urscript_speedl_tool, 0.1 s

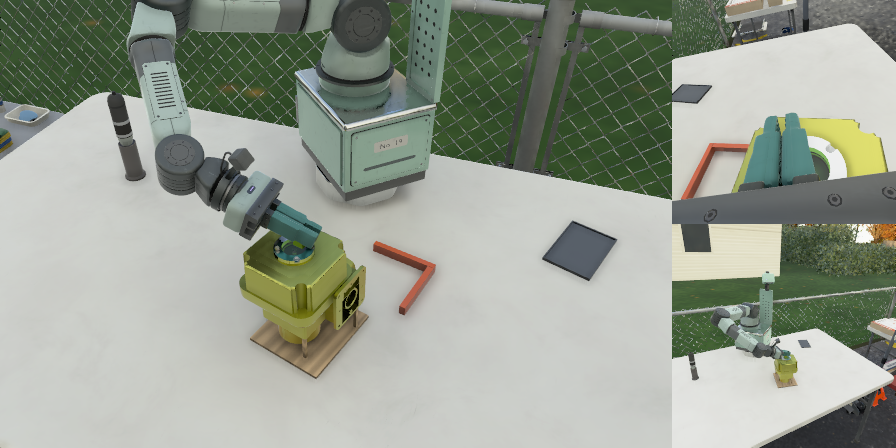R -41 585 669, 88 35 -32, -34 0 -94, 6. Camera 810, 0 65 76, 100 0 0

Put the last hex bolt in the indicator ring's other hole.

speedl(in_tool([-0.002, 0.003, 0.002, 0.00, 0.00, 0.00]), a=5)
rq_move(200)
